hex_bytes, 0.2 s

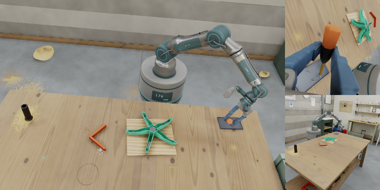R 561 1145 989, -58 79 -21, -70 -34 63, 31. Base. Camera 1283, 4 70 71, 100 -6 0

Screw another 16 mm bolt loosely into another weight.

83D7638C388E69E6F4C1D800800800
